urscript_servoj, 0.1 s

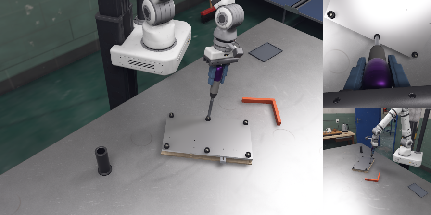R joints 39 12 123 -15 41 19, 372 -304 959, -2 -20 -98, -74 -66 14, 34. Torso joints 455. Base. Camera 449 -1152 1651, -22 67 -71, 95 31 0
servoj([0.6871, 0.2042, 2.1387, -0.2537, 0.7086, 0.3330])
rq_move(176)
set_torso([0.455])
set_base([0.000, 0.000, 0.0000])

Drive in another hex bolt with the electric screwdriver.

servoj([0.6860, 0.2092, 2.1435, -0.2569, 0.6993, 0.3385])
rq_move(254)
